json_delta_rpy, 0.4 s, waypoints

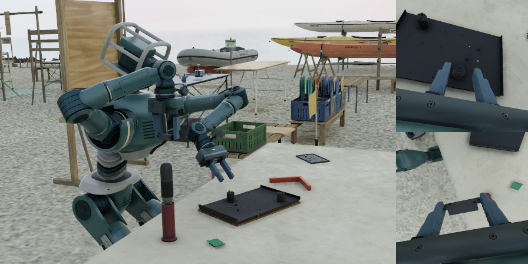R 329 -273 1046, 0 0 -100, 100 -6 0, 62. L 445 -72 860, 68 -30 -67, -40 -92 0, 39. Base. Camera 1135 -1646 1379, -44 87 -20, 90 45 -3

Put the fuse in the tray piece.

{"right": {"position": {"x": 0.0, "y": 0.0, "z": 0.1}, "rotation": {"roll": -0.3, "pitch": -0.2, "yaw": -0.4}, "grip": 0.47}, "left": {"position": {"x": 0.0, "y": 0.1, "z": -0.2}, "rotation": {"roll": -0.4, "pitch": -0.2, "yaw": 0.2}}, "base": {"forward": 1.5, "left": -6.5, "turn_left": 0.0}}
